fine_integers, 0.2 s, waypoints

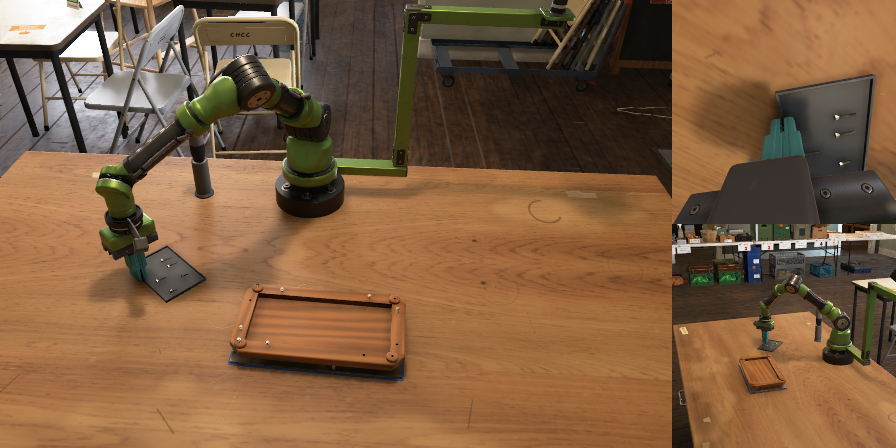R 310 -328 16, 1 -1 -100, -75 66 -1, 3. Camera 1166 121 830, -79 -4 -61, -6 100 1
31043,-32825,1559,-12846,28606,-131,286

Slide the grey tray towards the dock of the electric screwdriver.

30371,-32281,1509,-12912,28604,-20,47
